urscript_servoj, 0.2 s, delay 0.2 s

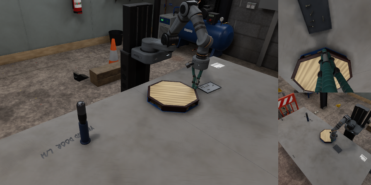R joints -17 33 27 109 -14 52 -143, 545 -49 56, -1 0 -100, 91 41 -1, 8. Torso joints 637. Base. Camera 1182 -1118 715, -63 58 -52, 66 75 4
servoj([-0.3013, 0.5779, 0.4731, 1.8969, -0.2403, 0.9023, -2.5006])
rq_move(239)
set_torso([0.637])
set_base([0.000, 0.000, 0.0000])

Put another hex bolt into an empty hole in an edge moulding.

servoj([-0.2951, 0.5791, 0.4679, 1.8983, -0.2414, 0.9065, -2.5086])
rq_move(237)
